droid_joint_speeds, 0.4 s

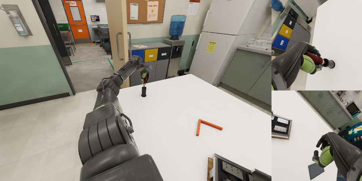R joints 59 63 -29 109 70 -92 23, 484 -331 263, 1 0 -100, 98 17 1, 3, tips 18 34 106, 18 60 108, 6 43 74, -10 40 66, -21 39 60. L joints 16 75 11 58 65 -69 -6, 397 747 148, -3 0 -100, -87 -49 3, 26, tips 15 -22 124, 24 -62 126, 6 -63 126, -10 -43 56, -22 -42 51. Torso joints 355. Base. Head 68 35. Camera 54 84 580, 30 76 -58, 93 -37 0

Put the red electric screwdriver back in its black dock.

[0.00, 0.00, 0.00, 0.00, 0.00, 0.00, 0.00, 0.96, 0.000, 0.000, 0.000, 0.000, 0.000, 0.000, 0.000, 0.000, 0.000, 0.000, 0.000, 0.000, 0.000, 0.000, 0.000, -0.06, -0.05, 0.03, -0.01, -0.02, 0.06, -0.01, 0.89, 0.000, 0.000, 0.000, 0.000, 0.000, 0.000, 0.000, 0.000, 0.000, 0.000, 0.000, 0.000, 0.000, 0.000, 0.000, 0.000, 0.000, 0.000, 0.000, 0.00, 0.00]
